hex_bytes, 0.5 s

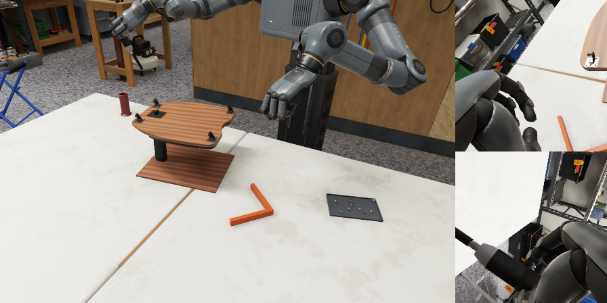R -401 279 1276, -76 51 41, -33 24 -91, 27, tips 18 24 123, 25 67 125, 6 67 125, -14 66 121. L 140 365 728, 0 100 0, 84 0 55, 0, tips 17 -35 107, 25 -58 109, 6 -44 75, -13 -40 67. Base. Camera 1406, 1 54 84, 100 -2 0

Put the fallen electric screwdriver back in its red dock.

78E79A9ACA464E2A81DF7800800800800800800800800800800800800800800800800800800FFF800800800800800800800800800800800800800800800
